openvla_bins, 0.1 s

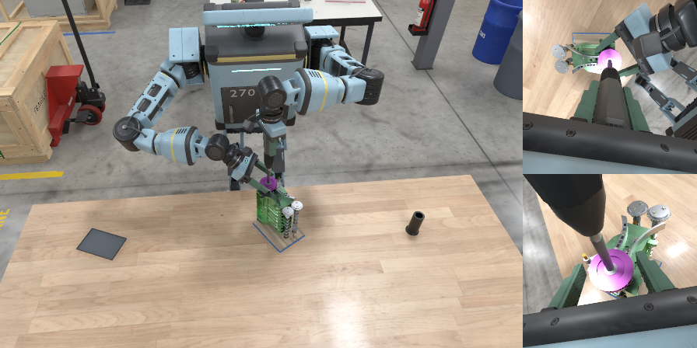R 21 25 1337, 80 55 26, -26 70 -67, 70. L 26 -81 1224, -1 69 72, -42 -66 62, 31. Base. Camera 1191, 0 -69 -72

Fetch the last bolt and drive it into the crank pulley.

128 128 128 128 128 128 70 128 128 128 128 128 128 0 128 128 128
